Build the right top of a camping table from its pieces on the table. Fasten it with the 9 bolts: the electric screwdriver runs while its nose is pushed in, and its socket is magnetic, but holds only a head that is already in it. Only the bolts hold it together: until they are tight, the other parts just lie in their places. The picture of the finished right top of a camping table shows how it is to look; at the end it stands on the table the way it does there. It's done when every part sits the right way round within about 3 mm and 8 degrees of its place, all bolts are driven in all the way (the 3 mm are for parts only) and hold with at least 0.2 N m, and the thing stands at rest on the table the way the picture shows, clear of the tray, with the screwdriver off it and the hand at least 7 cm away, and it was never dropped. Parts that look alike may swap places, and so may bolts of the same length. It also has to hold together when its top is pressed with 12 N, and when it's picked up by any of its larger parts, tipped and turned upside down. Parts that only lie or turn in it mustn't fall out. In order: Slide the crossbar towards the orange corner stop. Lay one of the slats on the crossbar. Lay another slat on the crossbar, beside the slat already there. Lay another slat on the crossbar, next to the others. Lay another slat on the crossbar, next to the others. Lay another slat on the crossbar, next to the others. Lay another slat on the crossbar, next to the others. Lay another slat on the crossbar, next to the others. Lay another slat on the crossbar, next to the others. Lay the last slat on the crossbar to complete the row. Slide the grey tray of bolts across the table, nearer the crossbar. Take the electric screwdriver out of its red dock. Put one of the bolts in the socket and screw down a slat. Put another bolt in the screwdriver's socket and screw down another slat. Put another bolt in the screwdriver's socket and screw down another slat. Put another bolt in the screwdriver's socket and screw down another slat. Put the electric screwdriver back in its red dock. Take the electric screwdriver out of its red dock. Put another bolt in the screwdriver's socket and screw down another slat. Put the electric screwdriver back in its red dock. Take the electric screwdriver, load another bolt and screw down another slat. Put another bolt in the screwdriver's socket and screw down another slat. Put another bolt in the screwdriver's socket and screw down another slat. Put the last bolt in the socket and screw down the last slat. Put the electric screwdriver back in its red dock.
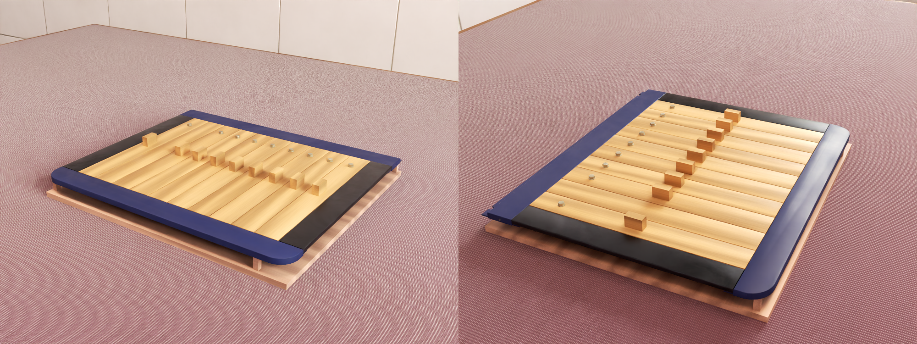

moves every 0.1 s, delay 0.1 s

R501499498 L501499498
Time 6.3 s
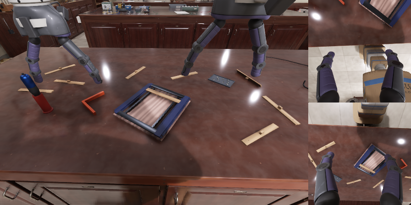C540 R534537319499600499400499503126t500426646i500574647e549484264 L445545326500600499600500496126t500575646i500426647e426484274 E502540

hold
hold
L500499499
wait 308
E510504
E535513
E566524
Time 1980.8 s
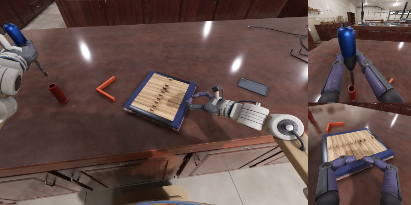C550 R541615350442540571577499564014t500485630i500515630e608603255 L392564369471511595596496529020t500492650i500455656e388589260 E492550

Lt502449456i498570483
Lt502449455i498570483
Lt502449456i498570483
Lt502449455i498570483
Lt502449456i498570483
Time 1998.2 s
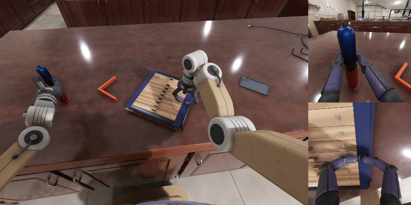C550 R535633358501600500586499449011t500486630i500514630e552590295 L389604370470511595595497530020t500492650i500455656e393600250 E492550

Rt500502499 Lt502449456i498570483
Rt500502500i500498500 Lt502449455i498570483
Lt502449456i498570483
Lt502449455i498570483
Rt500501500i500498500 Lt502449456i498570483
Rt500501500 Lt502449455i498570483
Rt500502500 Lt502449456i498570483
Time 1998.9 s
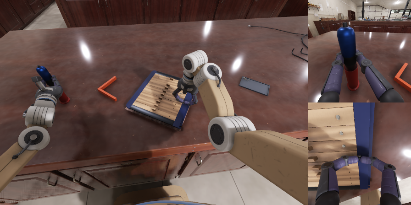C550 R535633358501600500586499449003t500489629i500509629e552590295 L389604370470511595595497530020t500492650i500455656e393600250 E492550

Ri500498500 Lt502449455i498570483
Lt502449456i498570483
Rt500502500i500497499 Lt502449455i498570483
Lt502449456i498570483
Lt502449455i498570483
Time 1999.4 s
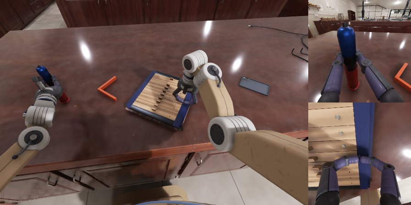C550 R535633358501600500586499449002t500490630i500508630e552590295 L389604370470511595595497530020t500492650i500455656e393600250 E492550

Rt500502499i500498499 Lt502449456i498570483
Rt500502499 Lt502449455i498570483
Lt502449456i498570483
Ri500498500 Lt502449455i498570483
Lt502449456i498570483
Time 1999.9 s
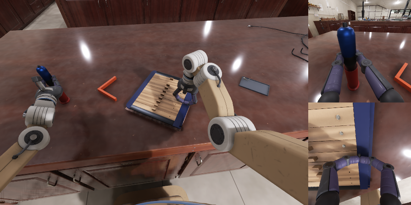C550 R535633358501600500586499449000t500492629i500506629e552590295 L389604370470511595595497530020t500492650i500455656e393600250 E492550

Lt502449455i498570483
Ri500498499 Lt502449456i498570483
Rt500502499 Lt502449455i498570483
Lt502449456i498570483
Lt502449455i498570483
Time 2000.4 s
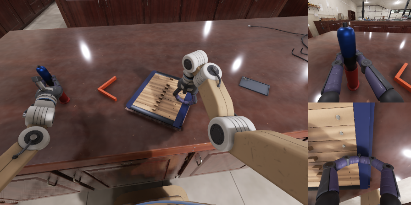C550 R535633358501600500586499449000t500492629i500506629e552590295 L389604370470511595595497530020t500492650i500455656e393600250 E492550

R502499499 Lt502449456i498570483
R503498499 Lt502449455i498570483
R505498500 Lt502449456i498570483
R505498500 Lt502449455i498570483
R505498502500499500500 Lt502449456i498570483
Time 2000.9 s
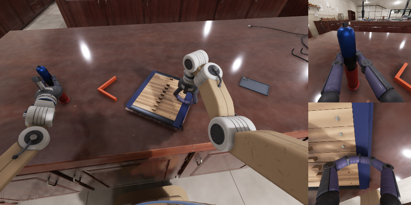C550 R536632358501600500586499449000t500492629i500506629e552590295 L389604370470511595595497530020t500492650i500455656e393600250 E492550

R505499504 Lt502449455i498570483
R505499505500498500500 Lt502449456i498570483
R505498505501498500500 Lt502449455i498570483
R505498506501498500500 Lt502449456i498570483
R506499506500498500500 Lt502449455i498570483
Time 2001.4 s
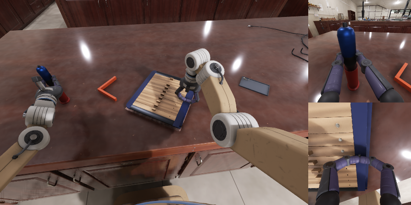C550 R539632361501600500587499451000t500492629i500506629e553588297 L389604370470511595595497530020t500492650i500455656e393600250 E492550

R506499506500497500500 Lt502449456i498570483
R505499506 Lt502449455i498570483
R505499506500498500500 Lt502449456i498570483
R505499505501498500500 Lt502449455i498570483
R505499504501498500500 Lt502449456i498570483
